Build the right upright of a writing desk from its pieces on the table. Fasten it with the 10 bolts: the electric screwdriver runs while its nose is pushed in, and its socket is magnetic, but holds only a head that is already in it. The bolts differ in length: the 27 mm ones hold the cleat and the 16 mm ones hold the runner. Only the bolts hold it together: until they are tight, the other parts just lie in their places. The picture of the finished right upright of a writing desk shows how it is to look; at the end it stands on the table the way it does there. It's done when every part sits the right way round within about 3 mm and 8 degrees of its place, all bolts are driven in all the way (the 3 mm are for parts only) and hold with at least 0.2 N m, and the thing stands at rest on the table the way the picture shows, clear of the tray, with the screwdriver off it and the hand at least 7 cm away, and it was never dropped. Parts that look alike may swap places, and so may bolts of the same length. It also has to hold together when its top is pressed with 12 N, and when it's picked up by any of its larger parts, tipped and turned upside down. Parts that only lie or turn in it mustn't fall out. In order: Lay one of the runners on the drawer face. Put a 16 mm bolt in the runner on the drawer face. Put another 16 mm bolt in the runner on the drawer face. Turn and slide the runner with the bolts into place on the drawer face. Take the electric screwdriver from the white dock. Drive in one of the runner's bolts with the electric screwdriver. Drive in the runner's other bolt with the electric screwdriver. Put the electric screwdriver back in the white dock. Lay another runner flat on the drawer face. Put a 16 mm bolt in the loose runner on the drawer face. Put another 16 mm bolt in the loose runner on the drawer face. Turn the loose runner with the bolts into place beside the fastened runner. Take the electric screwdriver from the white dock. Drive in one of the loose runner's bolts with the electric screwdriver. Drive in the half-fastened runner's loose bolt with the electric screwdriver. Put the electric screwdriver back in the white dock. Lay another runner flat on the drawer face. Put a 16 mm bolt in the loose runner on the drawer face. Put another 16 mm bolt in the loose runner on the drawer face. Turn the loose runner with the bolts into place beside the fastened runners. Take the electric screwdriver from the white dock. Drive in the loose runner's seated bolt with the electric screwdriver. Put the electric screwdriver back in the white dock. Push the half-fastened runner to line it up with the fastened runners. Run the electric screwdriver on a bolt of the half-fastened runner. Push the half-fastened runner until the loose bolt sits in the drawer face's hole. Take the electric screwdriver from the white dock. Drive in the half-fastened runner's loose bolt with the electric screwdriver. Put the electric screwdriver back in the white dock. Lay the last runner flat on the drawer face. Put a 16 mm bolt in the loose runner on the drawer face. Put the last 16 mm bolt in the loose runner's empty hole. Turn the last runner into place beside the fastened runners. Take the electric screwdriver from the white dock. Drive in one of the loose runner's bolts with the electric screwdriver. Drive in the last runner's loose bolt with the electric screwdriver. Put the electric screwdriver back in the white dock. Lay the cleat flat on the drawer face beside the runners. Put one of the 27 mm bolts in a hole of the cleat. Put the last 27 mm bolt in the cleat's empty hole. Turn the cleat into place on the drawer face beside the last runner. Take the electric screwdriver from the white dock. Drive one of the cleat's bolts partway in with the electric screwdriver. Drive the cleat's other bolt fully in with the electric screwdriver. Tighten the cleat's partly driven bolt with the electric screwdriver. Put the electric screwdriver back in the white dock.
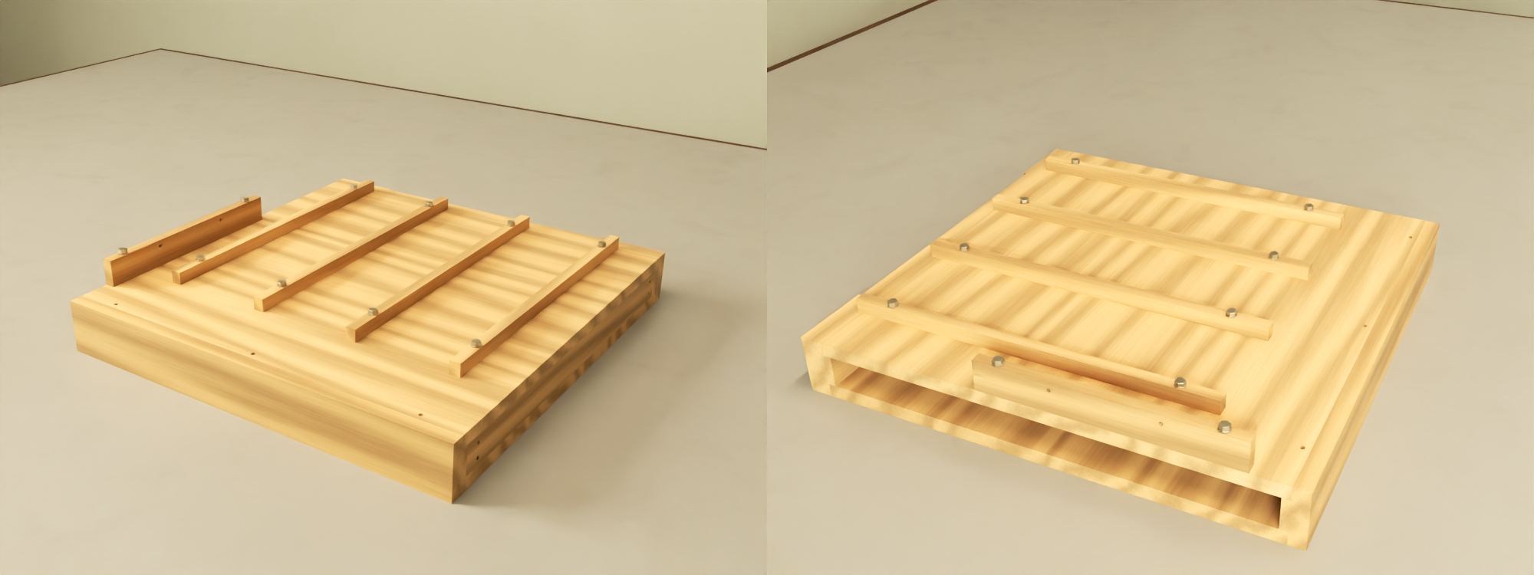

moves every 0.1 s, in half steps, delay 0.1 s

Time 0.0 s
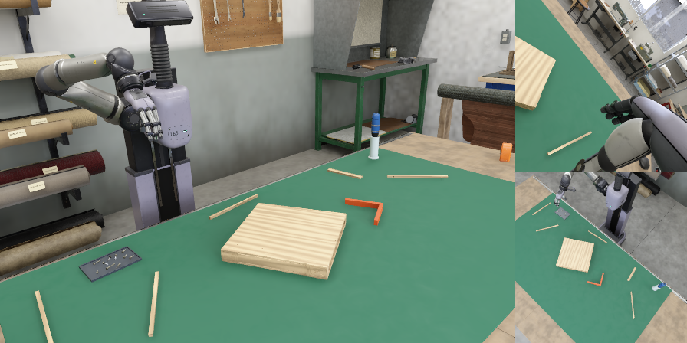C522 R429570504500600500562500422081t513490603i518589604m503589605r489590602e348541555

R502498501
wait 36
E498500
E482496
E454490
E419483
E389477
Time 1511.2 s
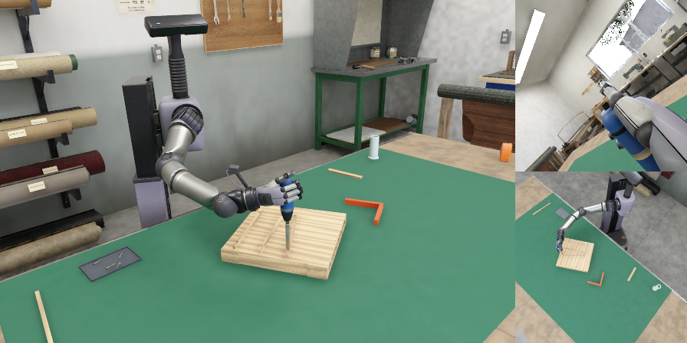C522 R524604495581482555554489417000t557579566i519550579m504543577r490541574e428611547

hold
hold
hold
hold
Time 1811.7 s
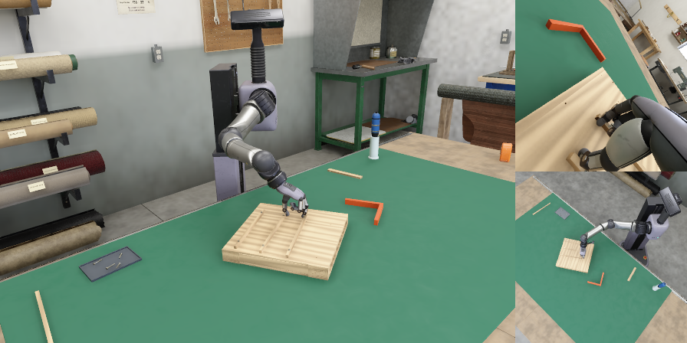C522 R525652538500600500595500469025t512514604i513565605m505537562r491534555e472609610

Ri500517499
hold
Rt501486499
Rt501487499
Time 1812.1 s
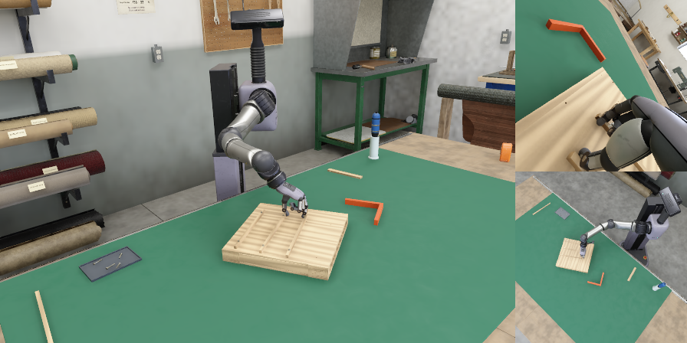C522 R525652538500600500595500469024t513514603i513566606m505537563r491534555e472609610

Ri500517498
Rt501488499i499517498
hold
Ri499517498
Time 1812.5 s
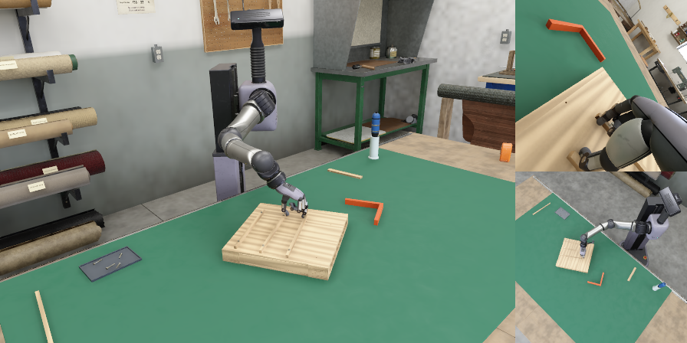C522 R525652538500600500595500469024t513515602i513566605m505537563r491534555e472609610

Rt501487500
R504502500
Rt501486500
hold
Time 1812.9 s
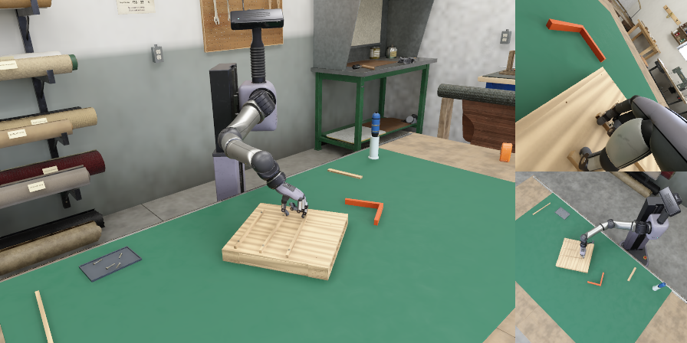C522 R525652538500600500595500469024t513515601i513567605m505537563r491534555e472609610

hold
Ri499518499
hold
hold
hold
Ri498519498
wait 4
Rt502487500
Ri499520498
hold
hold
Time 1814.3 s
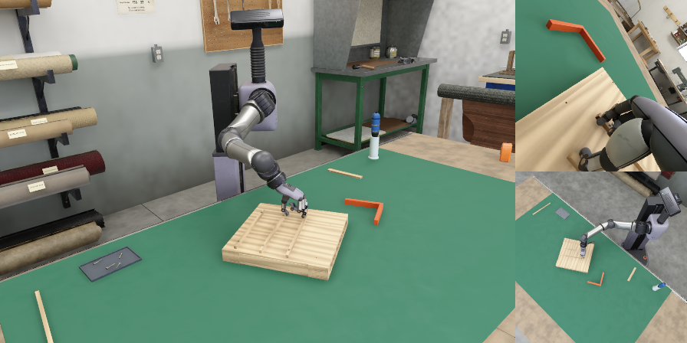C522 R525652538500600500595500469025t513514601i513566606m505537563r491534555e472609610

hold
Rt501488501i499516498
hold
Rt501488500
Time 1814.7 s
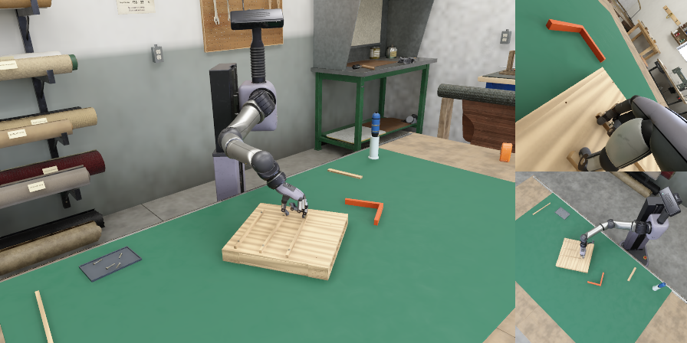C522 R525652538500600500595500469026t513514601i513568606m505537563r491534555e472609610

hold
hold
Rt501487500
hold
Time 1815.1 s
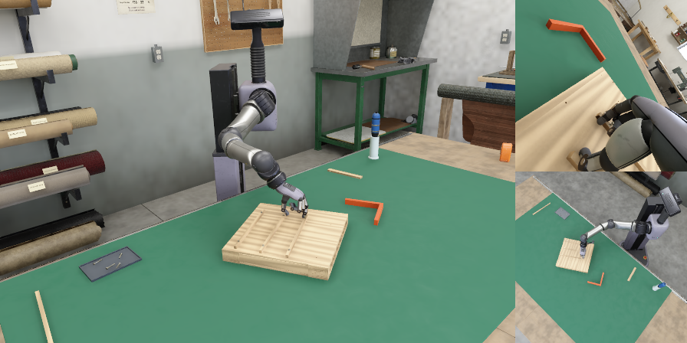C522 R525652538500600500595500469026t513514601i513568606m505537563r491534555e472609610

hold
hold
hold
hold
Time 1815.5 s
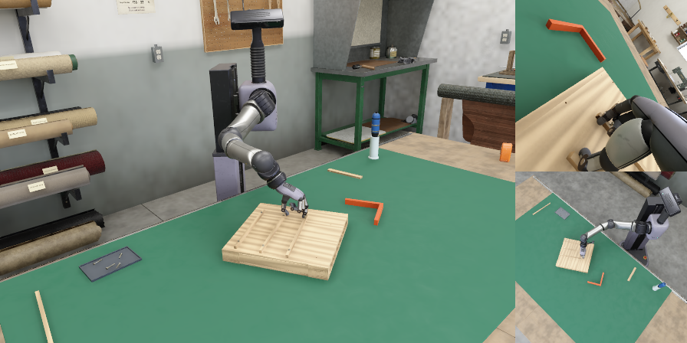C522 R525652538500600500595500469026t513513601i513567606m505537563r491534555e472609610

Ri499516498
hold
Ri498516498
hold
hold
hold
hold
hold
Rt501488500i499516498
hold
hold
hold
hold
hold
hold
hold
hold
hold
Ri499516499
hold
Rt500487500
Ri499515499
hold
hold
Rt500488500
hold
hold
hold
hold
Rt501488500
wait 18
Rt502488500
hold
hold
hold
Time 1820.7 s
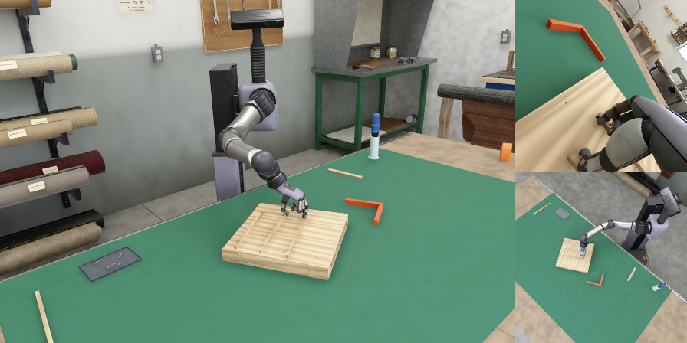C522 R525652538500600500595500469026t513513601i512567606m505537563r491534555e472609610

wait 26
Ri498515499
hold
hold
hold
hold
hold
Rt500488502i499506499
R504502500t500497503i501496499m500500499r500500499
R504502498t500504503i501490499m500500497r500500497
R502502500t499498501i500504500m500499500r500500501
Rt499496501m500500501r500500501
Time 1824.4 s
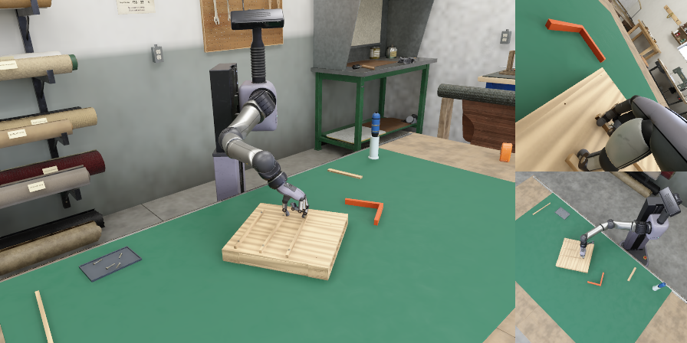C522 R526652538500600500595500469024t513513604i513563605m505537561r491534554e472609610

Ri499509500
Ri499510501
Rt499493500i499511500
Rt500492500i500512500
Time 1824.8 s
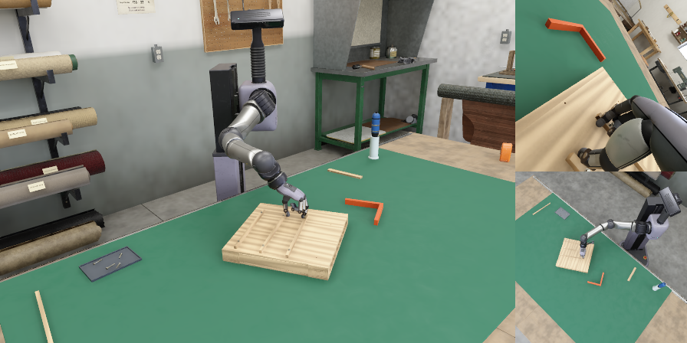C522 R525652538500600500595500469023t513515604i513563605m505537562r491534555e472609610

Rt500491501i500513500
Rt499490501i499514500
Rt499489500
Rt499487499i499515499
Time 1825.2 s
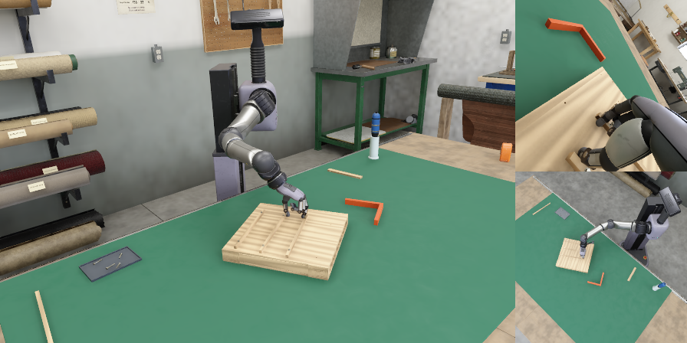C522 R525652538500600500595500469023t513515605i513564605m505537562r491534555e472609610

Ri499516499
Rt499485500i499517499
Rt499484500i499518499
Rt499483500i499519499
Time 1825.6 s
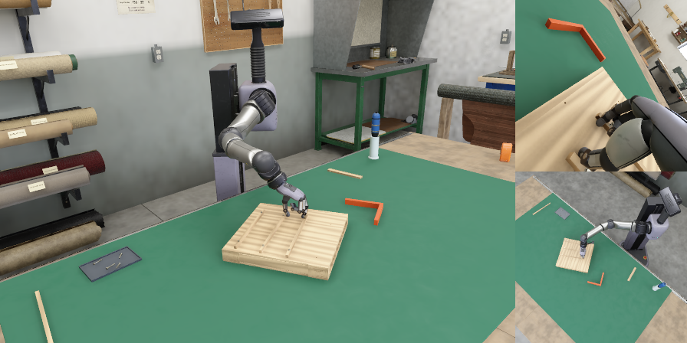C522 R525652538500600500595500469023t513515604i513564605m505537562r491534555e472609610

Rt499483499i499520498
Rt499482499i499521498
Ri499518498
Ri499519498
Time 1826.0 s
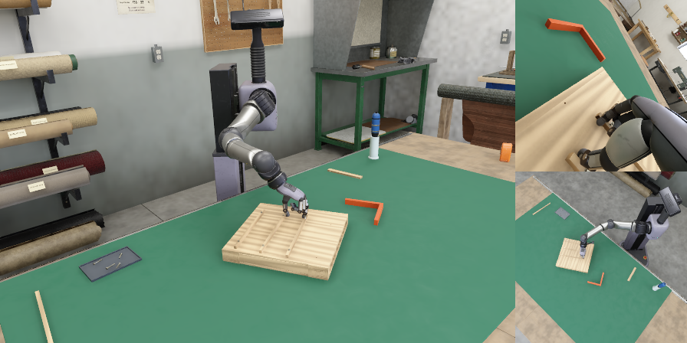C522 R525652538500600500595500469025t513513604i513565605m505537562r491534555e472609610

Rt500482499i499520498
Ri499521498
Rt500485499i499512499
hold
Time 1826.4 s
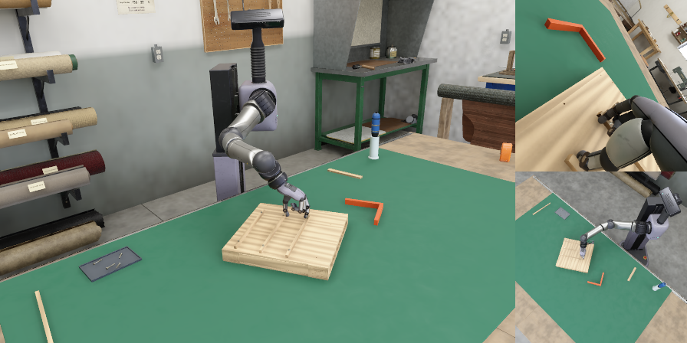C522 R526652538500600500595500469029t512511604i513570605m505537562r491534555e472609610

Rt500484499i499511499
hold
hold
Rt501485498i500511499
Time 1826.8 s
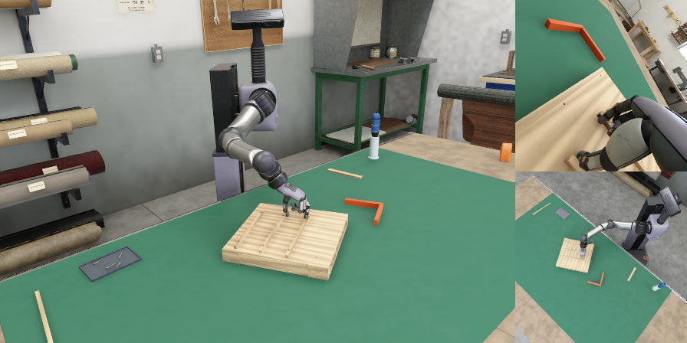C522 R526652538500600500595500469030t512511605i512570605m505537562r491534555e472609610

Ri500510499
hold
Rt501486498
Rt501488498
Rt501489498
Ri499509499
Rt501488499
hold
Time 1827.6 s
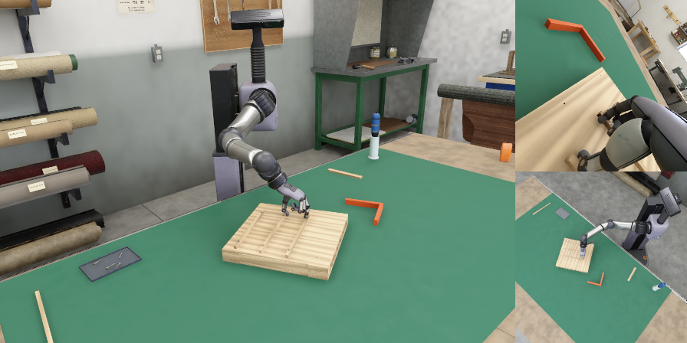C522 R526652538500600500595500469030t513511602i512570605m505537562r491534555e472609610

hold
Ri499508500
Ri499507500
hold
Ri500507499
Ri500506499
hold
hold
R500500502
Ri500506500
Rt502488499
hold
Ri499505500
hold
hold
hold
Rt501489500
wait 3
Ri500505500
hold
hold
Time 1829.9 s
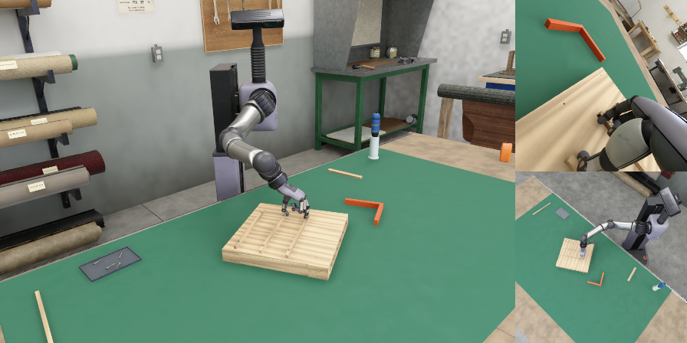C522 R526652538500600500595500469030t513510602i513569606m505537562r491534555e472609610

Ri500504499
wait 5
Ri499504500
hold
hold
hold
hold
Ri500504501
hold
hold
hold
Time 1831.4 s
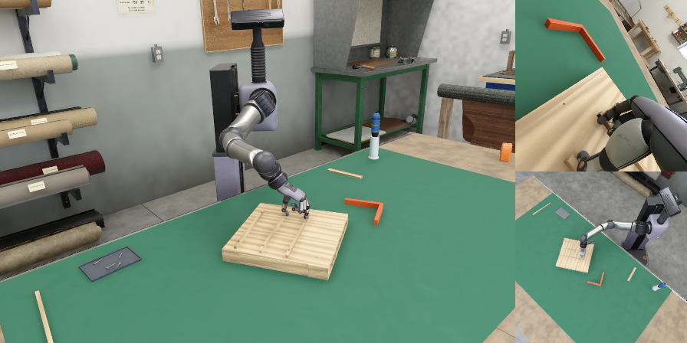C522 R526652538500600500595500469030t513510602i513569606m505537562r491534555e473609610

hold
Rt500489499
hold
Ri499504499
Rt500489500
hold
hold
hold
hold
Ri500505500
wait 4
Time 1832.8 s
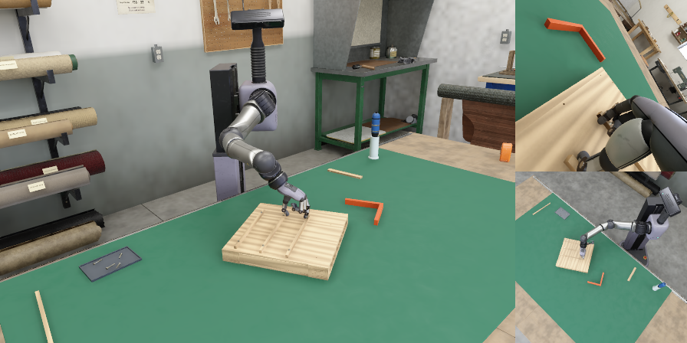C522 R526652538500600500595500469030t513510602i512569605m505537562r491534555e473609610

Rt500498502i500494500
Rt500506503i500490500
Ri500495500
Rt500506501i500495500
Rt500506500i500495500
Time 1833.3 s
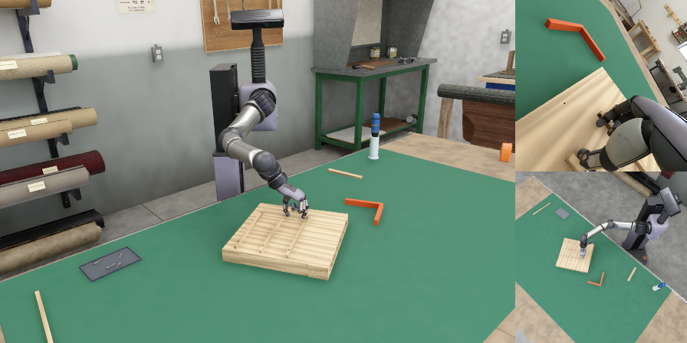C522 R526652538500600500595500469023t513515604i512563605m505537562r491534555e472609610

Rt500501500i501491499
Rt501513497i503479495m500500498r500500498
Rt502524493i504472490m500500497
R502492502t502524493i503479492r500500498
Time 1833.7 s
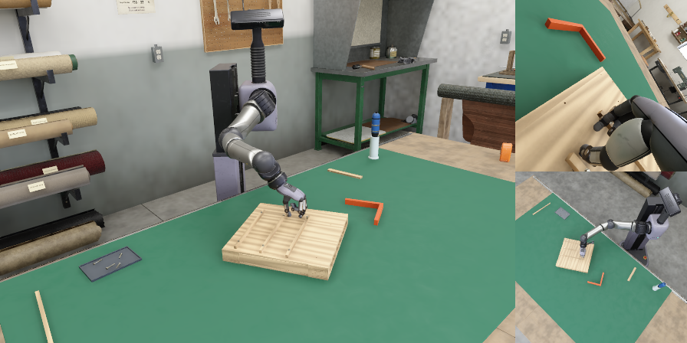C522 R525652538500600500595500469008t513522603i514549603m505537561r491534554e472609610

R504498502t499493502i498515504m500500502r500500502
R502498502m500500502
Rt499488503
Rm500500501
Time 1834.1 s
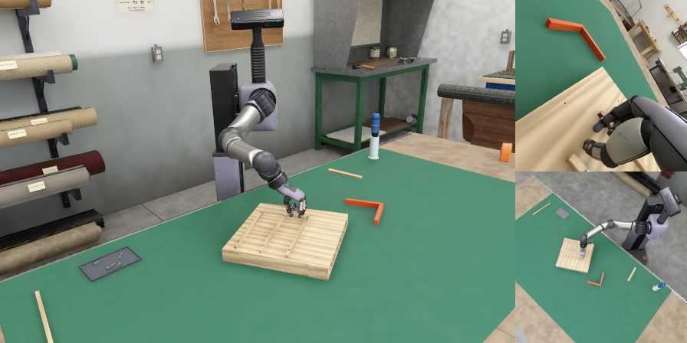C522 R526652538500600500595500469009t513524604i513555605m505537562r491534555e472609610

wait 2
Ri500502501
hold
R502492502
R502484502i499502500
R502472502
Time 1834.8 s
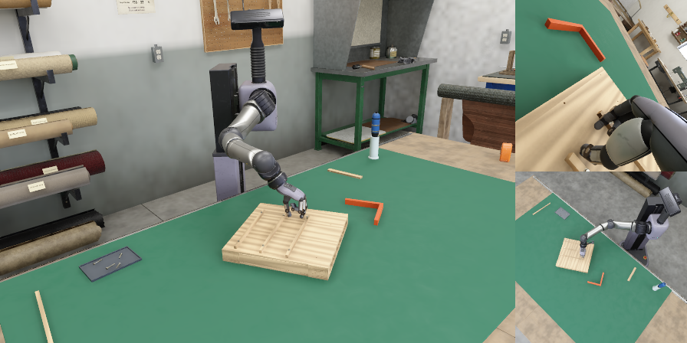C522 R525652538500600500595500469015t513520605i513559606m505537563r491534556e472609610

R502464500i500500499
R502470500i500499500
R502480500
R502490502
